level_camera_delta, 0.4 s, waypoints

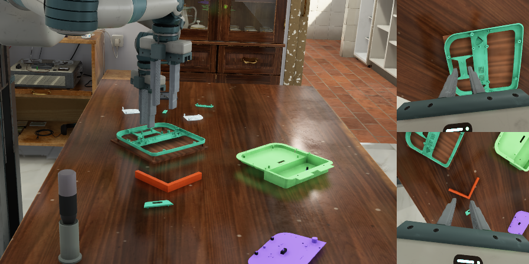R -71 423 1424, 0 100 1, 88 0 -48, 40. L -143 595 1766, 0 100 0, 65 0 -76, 31. Base. Camera 654, 1 33 94, 100 -4 0

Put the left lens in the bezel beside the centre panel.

R500500500500500500500 L499489500500500500500 B500500500
